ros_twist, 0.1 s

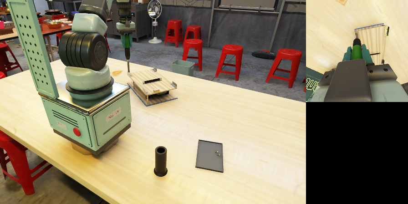R 493 204 251, 1 2 -100, 84 -54 0, 30. Camera -430 -567 579, 72 46 -51, 54 -84 -1

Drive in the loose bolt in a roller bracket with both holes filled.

twist: {linear: {x: 0.000, y: 0.000, z: 0.000}, angular: {x: 0.00, y: 0.00, z: 0.00}}
gripper: {position: 0.000}
